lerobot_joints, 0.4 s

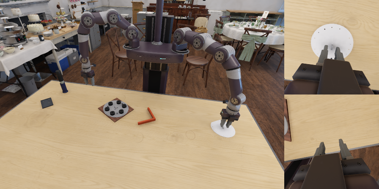R joints 63 50 32 89 -2 10 -58, 222 -512 113, -1 0 -100, -5 -100 0, 48. L joints 46 90 -1 61 0 30 -44, 395 541 36, 0 1 -100, 2 -100 -1, 26. Torso joints 843. Base. Camera 1168 115 782, -79 -15 -59, -20 98 2
{"right_j1.pos": 63.1, "right_j2.pos": 49.6, "right_j3.pos": 32.0, "right_j4.pos": 89.0, "right_j5.pos": -1.9, "right_j6.pos": 9.8, "right_j7.pos": -57.6, "right_grip.pos": 51, "left_j1.pos": 46.2, "left_j2.pos": 89.6, "left_j3.pos": -0.8, "left_j4.pos": 61.3, "left_j5.pos": 0.0, "left_j6.pos": 29.7, "left_j7.pos": -44.5, "left_grip.pos": 28, "t1.pos": 843.5, "forward.pos": 0.0, "left.pos": 0.0, "turn_left.pos": 0.0}

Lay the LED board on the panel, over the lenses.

{"right_j1.pos": 63.1, "right_j2.pos": 49.6, "right_j3.pos": 32.0, "right_j4.pos": 89.0, "right_j5.pos": -1.8, "right_j6.pos": 9.8, "right_j7.pos": -57.8, "right_grip.pos": 51, "left_j1.pos": 46.1, "left_j2.pos": 92.4, "left_j3.pos": -0.9, "left_j4.pos": 58.7, "left_j5.pos": -0.1, "left_j6.pos": 29.6, "left_j7.pos": -43.8, "left_grip.pos": 28, "t1.pos": 843.6, "forward.pos": 0.1, "left.pos": 0.0, "turn_left.pos": 0.0}
